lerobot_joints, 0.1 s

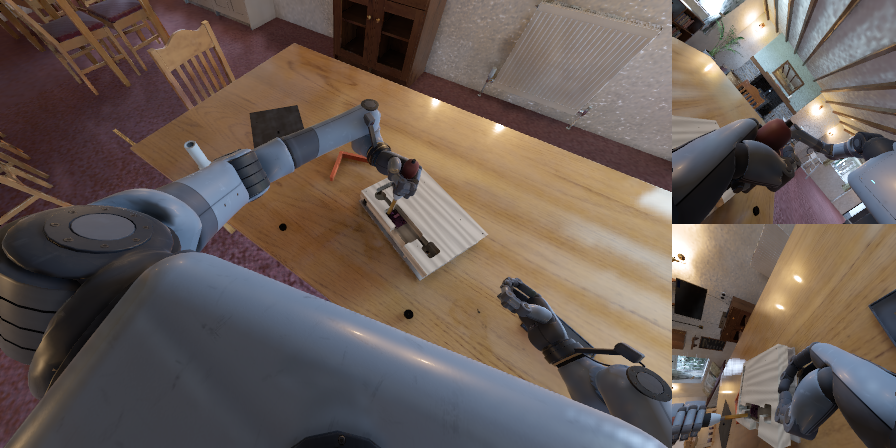R joints -49 49 11 124 125 -31 31, 359 -287 120, 35 94 1, 77 -29 -57, 0, tips 18 39 107, 24 50 109, 6 43 72, -13 41 64. L joints 47 27 -43 65 142 -98 -1, 435 -13 229, -98 -20 3, -20 98 0, 0, tips 38 -59 105, 24 -37 70, 6 -36 69, -13 -33 63. Torso joints 673. Base. Head 21 62. Camera 110 23 648, 44 17 -88, 36 -93 0
{"right_j1.pos": -48.6, "right_j2.pos": 48.5, "right_j3.pos": 11.3, "right_j4.pos": 124.5, "right_j5.pos": 124.9, "right_j6.pos": -31.3, "right_j7.pos": 31.2, "right_grip.pos": 0, "right_thumb_x.pos": 17.6, "right_thumb_y.pos": 39.2, "right_thumb_z.pos": 107.4, "right_index_x.pos": 24.2, "right_index_y.pos": 50.0, "right_index_z.pos": 108.7, "right_middle_x.pos": 5.6, "right_middle_y.pos": 43.5, "right_middle_z.pos": 72.4, "right_ring_x.pos": -13.2, "right_ring_y.pos": 40.6, "right_ring_z.pos": 64.2, "left_j1.pos": 47.3, "left_j2.pos": 26.5, "left_j3.pos": -43.5, "left_j4.pos": 65.1, "left_j5.pos": 141.8, "left_j6.pos": -97.6, "left_j7.pos": -1.0, "left_grip.pos": 0, "left_thumb_x.pos": 38.2, "left_thumb_y.pos": -59.1, "left_thumb_z.pos": 104.8, "left_index_x.pos": 24.1, "left_index_y.pos": -36.6, "left_index_z.pos": 69.8, "left_middle_x.pos": 5.6, "left_middle_y.pos": -35.7, "left_middle_z.pos": 69.2, "left_ring_x.pos": -12.5, "left_ring_y.pos": -32.7, "left_ring_z.pos": 62.8, "t1.pos": 673.2, "forward.pos": 0.0, "left.pos": 0.0, "turn_left.pos": 0.0, "pan.pos": 21.0, "tilt.pos": 62.2}

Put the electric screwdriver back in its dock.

{"right_j1.pos": -48.6, "right_j2.pos": 48.5, "right_j3.pos": 11.4, "right_j4.pos": 124.5, "right_j5.pos": 124.9, "right_j6.pos": -31.3, "right_j7.pos": 31.1, "right_grip.pos": 0, "right_thumb_x.pos": 17.8, "right_thumb_y.pos": 39.6, "right_thumb_z.pos": 107.2, "right_index_x.pos": 24.2, "right_index_y.pos": 49.6, "right_index_z.pos": 108.4, "right_middle_x.pos": 5.6, "right_middle_y.pos": 43.5, "right_middle_z.pos": 71.8, "right_ring_x.pos": -13.2, "right_ring_y.pos": 40.6, "right_ring_z.pos": 64.3, "left_j1.pos": 47.2, "left_j2.pos": 26.8, "left_j3.pos": -43.4, "left_j4.pos": 65.6, "left_j5.pos": 141.7, "left_j6.pos": -97.2, "left_j7.pos": -1.2, "left_grip.pos": 0, "left_thumb_x.pos": 37.2, "left_thumb_y.pos": -62.4, "left_thumb_z.pos": 103.2, "left_index_x.pos": 21.1, "left_index_y.pos": -44.6, "left_index_z.pos": 56.8, "left_middle_x.pos": 9.6, "left_middle_y.pos": -46.7, "left_middle_z.pos": 59.2, "left_ring_x.pos": -9.5, "left_ring_y.pos": -43.7, "left_ring_z.pos": 52.8, "t1.pos": 673.3, "forward.pos": 0.0, "left.pos": 0.1, "turn_left.pos": 0.0, "pan.pos": 21.0, "tilt.pos": 62.2}
